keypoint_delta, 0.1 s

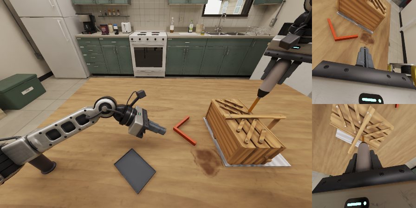R 404 172 360, 9 99 9, -69 0 72, 35. L 22 337 265, 84 55 -1, 14 -23 -96, 2. Base. Camera 486, 0 62 78, 100 0 0

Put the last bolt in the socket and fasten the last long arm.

R501504501493501505506501491 L526499513523450504528445496 B500500500
